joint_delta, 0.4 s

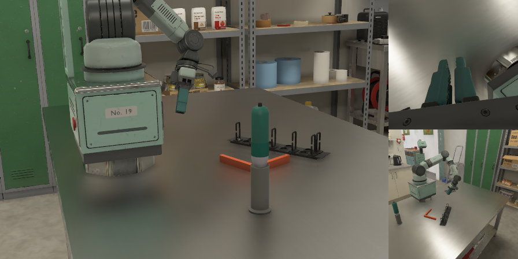R joints -83 65 -48 112 -134 -60 14, 238 201 88, -29 -39 -87, -7 -90 42, 11. Camera -203 -1332 449, 29 92 -26, 95 -31 -3

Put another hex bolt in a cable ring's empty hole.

R477515584386456382484500
